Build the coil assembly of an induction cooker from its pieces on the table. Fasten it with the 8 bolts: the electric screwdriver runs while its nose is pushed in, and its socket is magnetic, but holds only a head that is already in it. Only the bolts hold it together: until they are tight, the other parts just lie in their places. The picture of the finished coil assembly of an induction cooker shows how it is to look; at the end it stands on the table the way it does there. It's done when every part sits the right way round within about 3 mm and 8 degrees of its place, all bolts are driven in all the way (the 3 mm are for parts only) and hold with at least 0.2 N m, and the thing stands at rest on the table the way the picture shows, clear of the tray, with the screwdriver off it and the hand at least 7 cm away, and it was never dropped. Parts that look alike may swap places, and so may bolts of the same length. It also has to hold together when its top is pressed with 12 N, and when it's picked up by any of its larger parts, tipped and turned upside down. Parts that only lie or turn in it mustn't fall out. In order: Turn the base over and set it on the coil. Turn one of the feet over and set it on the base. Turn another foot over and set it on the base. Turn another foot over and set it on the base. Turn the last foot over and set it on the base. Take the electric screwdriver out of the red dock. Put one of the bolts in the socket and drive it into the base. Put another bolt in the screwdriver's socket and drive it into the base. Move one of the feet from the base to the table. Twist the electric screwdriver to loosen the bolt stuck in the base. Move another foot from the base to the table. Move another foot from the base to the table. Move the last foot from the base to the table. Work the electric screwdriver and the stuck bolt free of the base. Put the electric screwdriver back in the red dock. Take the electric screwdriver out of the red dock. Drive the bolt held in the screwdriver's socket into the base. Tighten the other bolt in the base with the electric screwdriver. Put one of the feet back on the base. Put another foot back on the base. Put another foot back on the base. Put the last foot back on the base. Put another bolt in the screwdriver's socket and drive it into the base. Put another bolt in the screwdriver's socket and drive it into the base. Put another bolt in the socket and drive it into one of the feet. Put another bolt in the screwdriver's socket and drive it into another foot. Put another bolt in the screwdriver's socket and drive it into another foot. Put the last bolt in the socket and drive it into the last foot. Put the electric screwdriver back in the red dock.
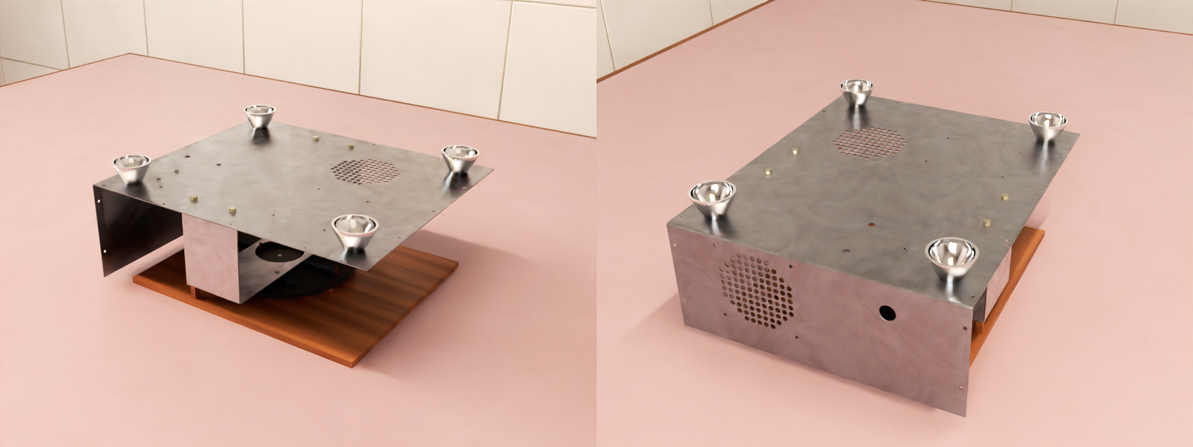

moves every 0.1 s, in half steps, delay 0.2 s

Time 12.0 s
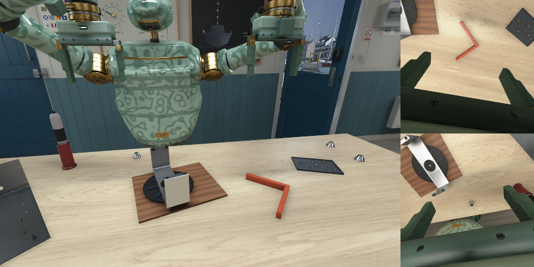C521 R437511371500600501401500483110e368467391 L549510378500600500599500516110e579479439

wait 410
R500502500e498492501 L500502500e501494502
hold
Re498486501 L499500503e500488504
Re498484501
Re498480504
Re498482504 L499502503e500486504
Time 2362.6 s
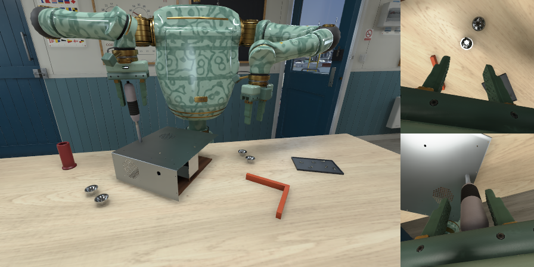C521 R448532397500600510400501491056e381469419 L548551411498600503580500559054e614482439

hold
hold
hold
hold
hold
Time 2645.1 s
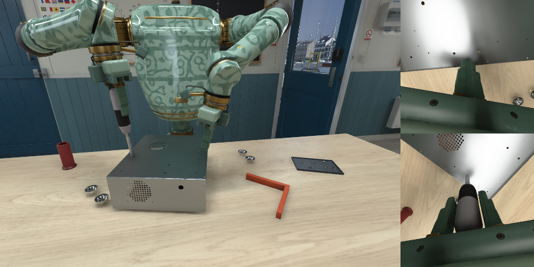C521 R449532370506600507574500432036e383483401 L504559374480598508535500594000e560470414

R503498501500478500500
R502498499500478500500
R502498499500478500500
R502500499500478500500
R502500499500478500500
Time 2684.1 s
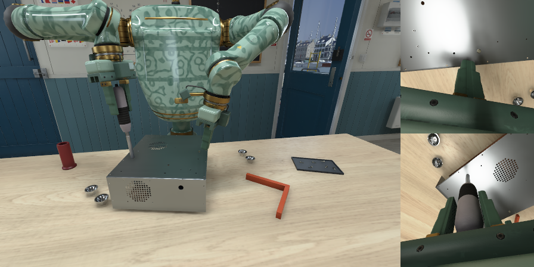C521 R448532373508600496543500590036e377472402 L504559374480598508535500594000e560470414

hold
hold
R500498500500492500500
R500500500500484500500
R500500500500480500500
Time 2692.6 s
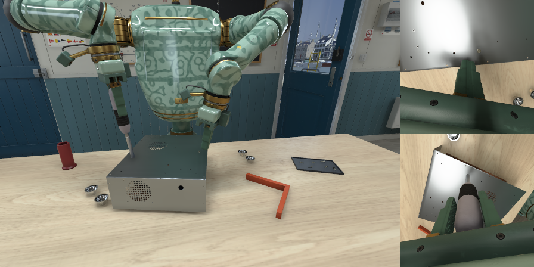C521 R449532370508600505443500583036e381467400 L504559374480598508535500594000e560470414

hold
hold
hold
hold
hold
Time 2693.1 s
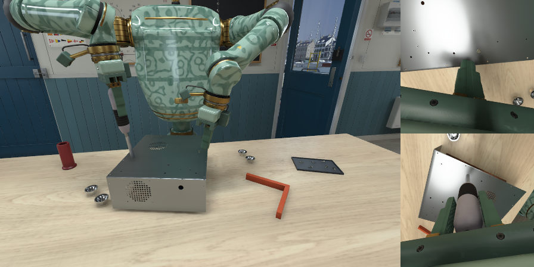C521 R449532370508600505443500583036e381467400 L504559374480598508535500594000e560470414

hold
hold
hold
hold
hold
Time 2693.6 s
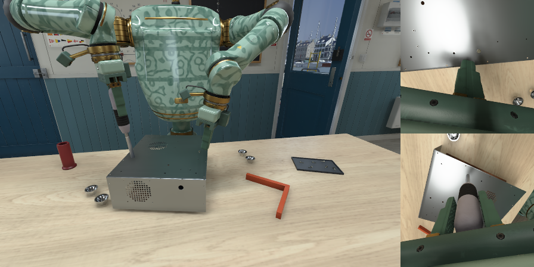C521 R449532370508600505443500583036e381467400 L504559374480598508535500594000e560470414

hold
hold
hold
hold
hold
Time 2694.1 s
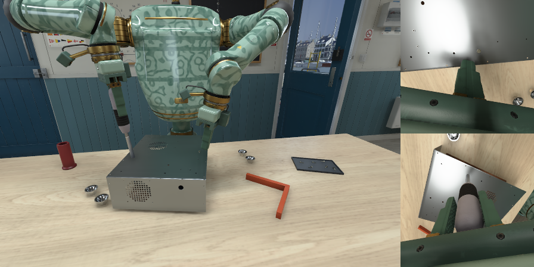C521 R449532370508600505443500583036e381467400 L504559374480598508535500594000e560470414

hold
hold
hold
hold
hold
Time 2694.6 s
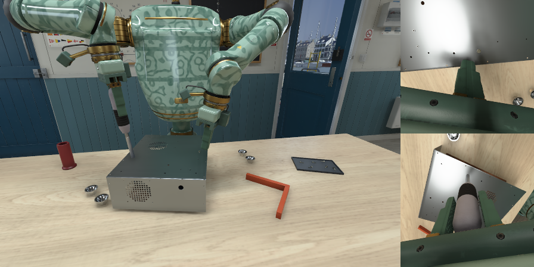C521 R449532370508600505443500583036e381467400 L504559374480598508535500594000e560470414

hold
hold
hold
hold
hold
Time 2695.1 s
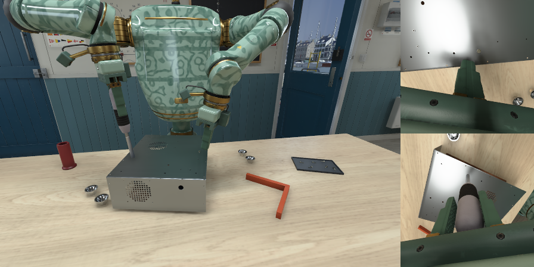C521 R449532370508600505444500583036e381467400 L504559374480598508535500594000e560470414

hold
hold
hold
hold
hold
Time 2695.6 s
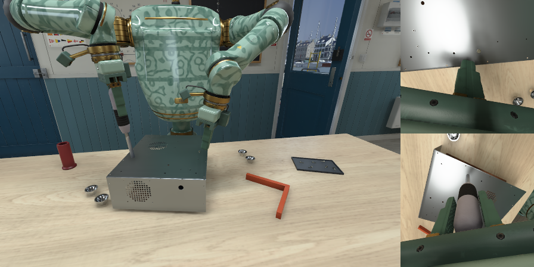C521 R449532370508600505443500583036e381467400 L504559374480598508535500594000e560470414

hold
hold
hold
L501498502500500500516
L499498503499504498500
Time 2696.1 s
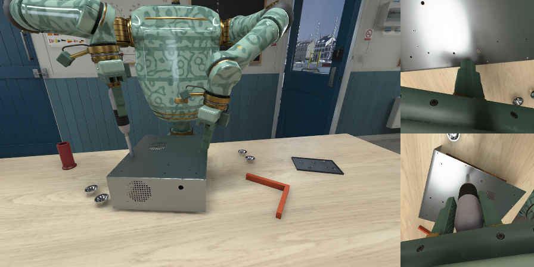C521 R449532370508600505443500583036e381467400 L504559374480598508535500594003e560470414

L498500504497510499500
L496500505495518499500
L497500507493526497500
L497500507492530495500
L495498508492532495500
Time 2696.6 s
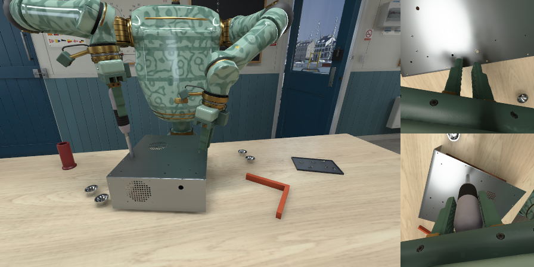C521 R449532370508600505443500583036e381467400 L504559375482598507547502588016e560470414

L495498508492534495500
L495498508492534495500
L493498509492532495500
L492496507492532495500
L495496508494534494500
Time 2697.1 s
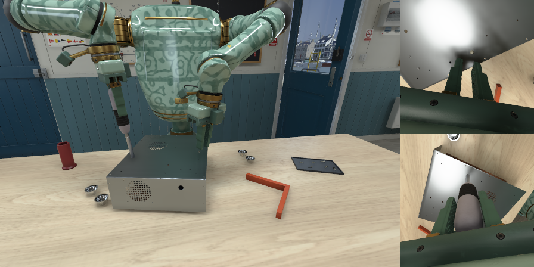C521 R449532370508600505443500583036e381467400 L502559377489599504574505567016e558470413

L495498508494534494500
L495498508495534496500
L495500508497532495500
L496500509496532493500
L496502509496534493500e490494499
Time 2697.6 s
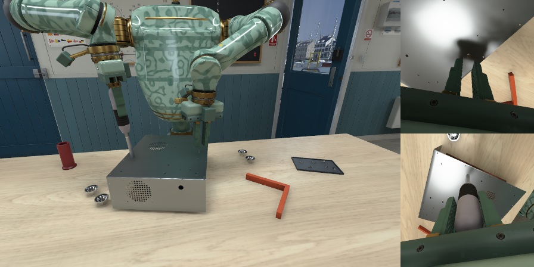C521 R449532370508600505443500583036e381467400 L501559378495600502591504542016e557470413

L496504509497530495500
L497508507497524495500
L499514505498516497500
L499514503499508498500
L501508502
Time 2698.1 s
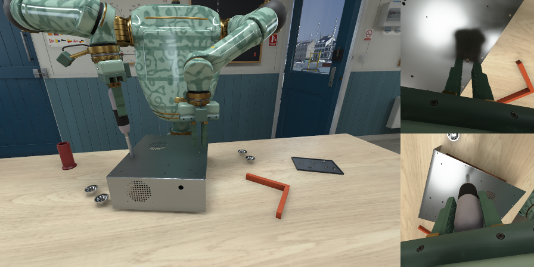C521 R449532370508600505443500583036e381467400 L500562380500600499599500517016e554470412

hold
L500500500
hold
hold
hold
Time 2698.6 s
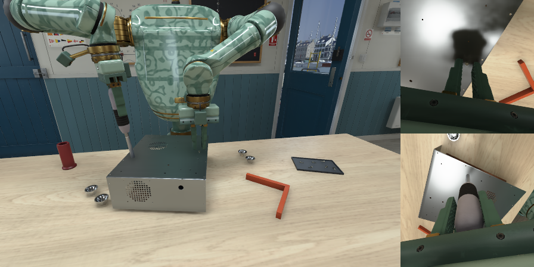C521 R449532370508600505443500583036e381467400 L500562380500600499599500516016e554471412

hold
hold
hold
hold
hold
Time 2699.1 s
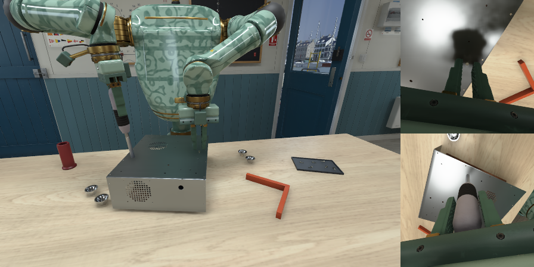C521 R449532370508600505444500583036e381467400 L500562380500600499599500516016e554471412

hold
hold
hold
hold
hold
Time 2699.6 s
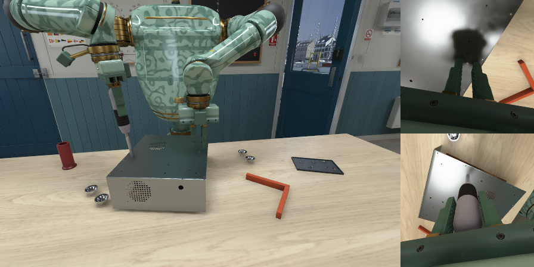C521 R449532370508600505444500583036e381467400 L500562380500600499599500516016e554471412

hold
hold
hold
hold
hold
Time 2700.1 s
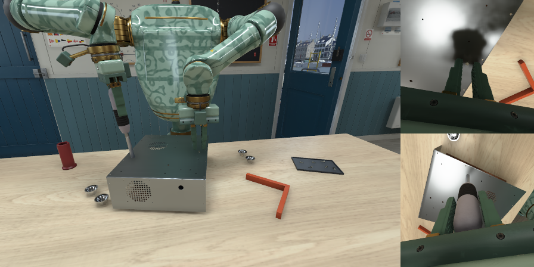C521 R449532370508600505443500583036e381467400 L500562380500600499599500516016e554471412

hold
hold
hold
hold
hold
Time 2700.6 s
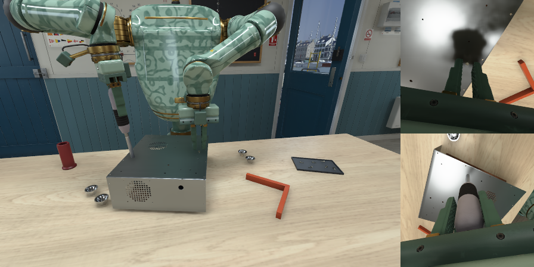C521 R449532370508600505443500583036e381467400 L500562380500600499599500516016e554471412

hold
hold
hold
hold
hold
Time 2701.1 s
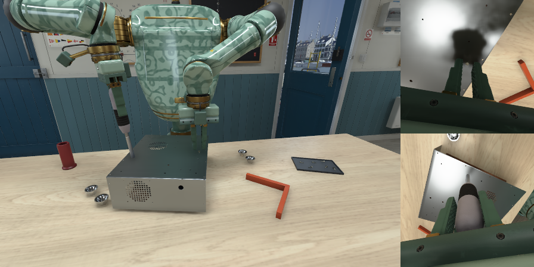C521 R449532370508600505443500583036e381467400 L500562380500600499599500516016e554471412

hold
hold
hold
hold
hold
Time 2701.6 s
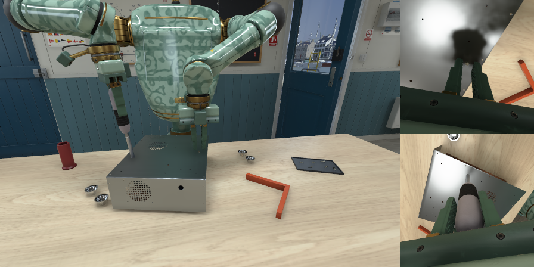C521 R449532370508600505443500583036e381467400 L500562380500600499599500516016e554471412

hold
hold
hold
hold
hold
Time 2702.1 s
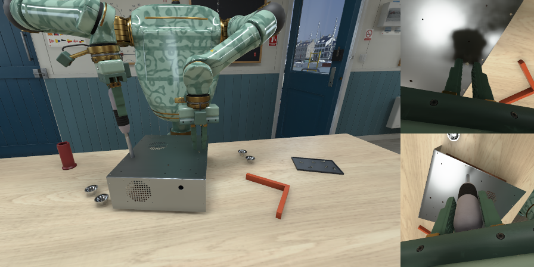C521 R449532370508600505443500583036e381467400 L500562380500600499599500516016e554471412

hold
hold
hold
hold
L501502502
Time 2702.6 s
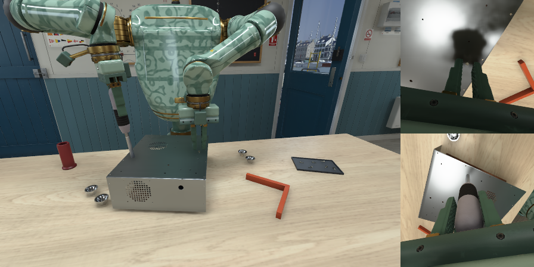C521 R449532370508600505443500583036e381467400 L500562380500600499599500516016e554471412

L500506500
L500510500
L500512500
L501510502
L501508502
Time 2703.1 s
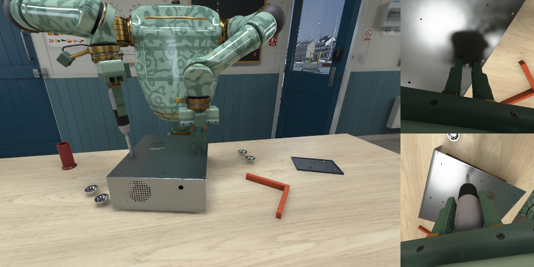C521 R449532370508600505443500583036e381467400 L500565380500600500599500517016e554473412

L500506500
hold
hold
hold
hold
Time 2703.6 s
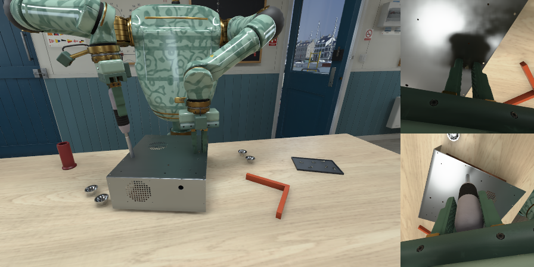C521 R449532370508600505443500583036e381467400 L500566380500600500599500516016e553474412

hold
hold
hold
hold
Le512522504
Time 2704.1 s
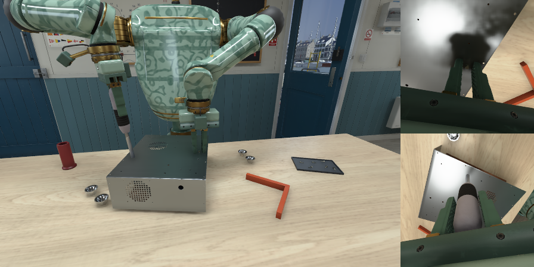C521 R449532370508600505443500583036e381467400 L500566380500600500599500516016e553474412

hold
hold
L501500502500500500493
hold
L501500502500500500497
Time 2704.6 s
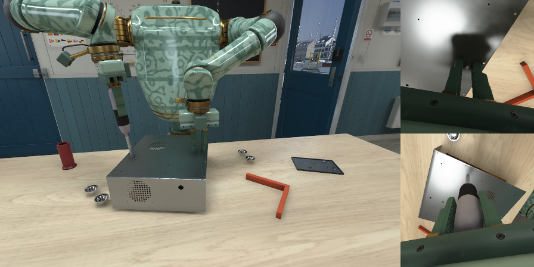C521 R449532370508600505444500583036e381467400 L500566380500600500599500516009e555476413

hold
L500500500500500500497
hold
hold
hold
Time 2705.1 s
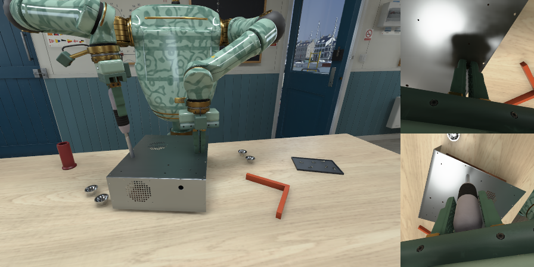C521 R449532370508600505443500583036e381467400 L500566380500600500599500516006e555476413

hold
hold
hold
Le507514503
hold
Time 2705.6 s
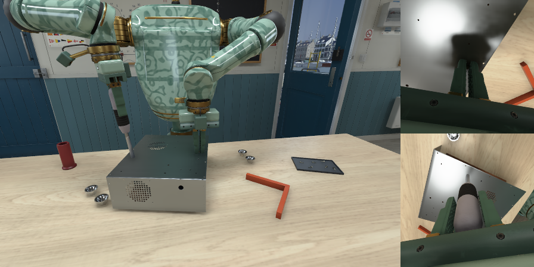C521 R449532370508600505443500583036e381467400 L500566380500600500599500516006e555476413

hold
L501502502
L501504502
hold
L503506501
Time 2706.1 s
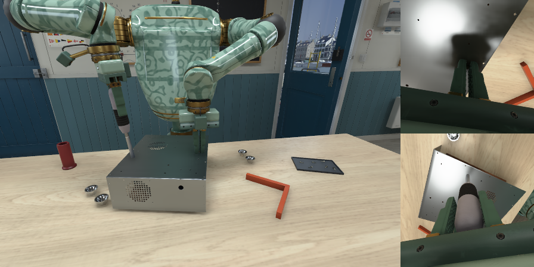C521 R449532370508600505444500583036e381467400 L500566380500600499599500516006e556478413

L501508502
hold
hold
hold
hold
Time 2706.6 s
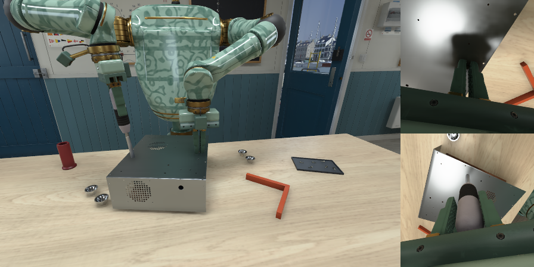C521 R449532370508600505444500583036e381467400 L500566380500600499599500516006e556478413

hold
hold
hold
hold
hold
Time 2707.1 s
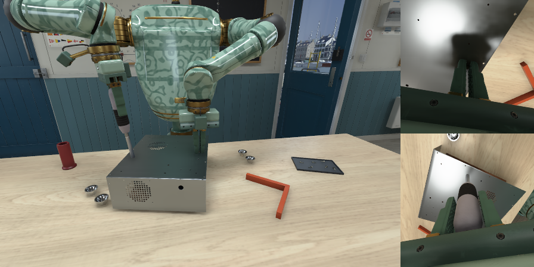C521 R449532370508600505443500583036e381467400 L500566380500600499599500516006e556478413

hold
L501510502
hold
L501512502
hold
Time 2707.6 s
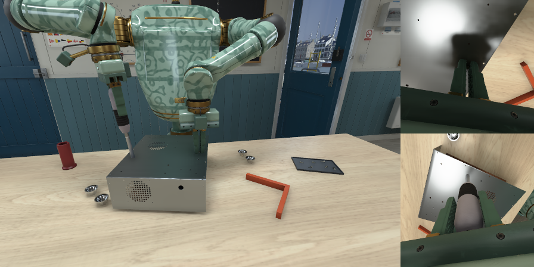C521 R449532370508600505443500583036e381467400 L500566380500600499599500516006e556478413

L501514502
L501516502
hold
hold
hold
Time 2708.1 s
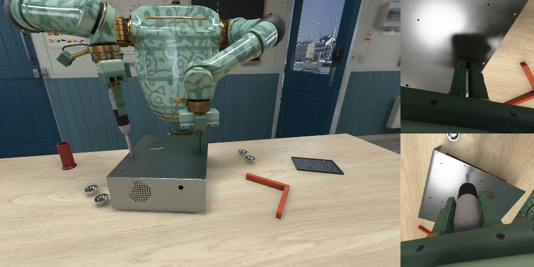C521 R449532370508600505443501583036e381467400 L500566380500600499599500516006e556478413

hold
hold
hold
hold
hold
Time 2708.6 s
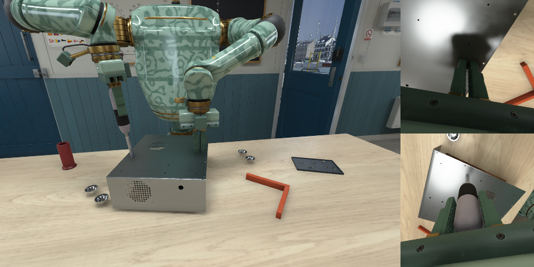C521 R449532370508600505443501583036e381467400 L500566380500600500599500516006e556478413

hold
hold
R500500500500500500520
hold
hold
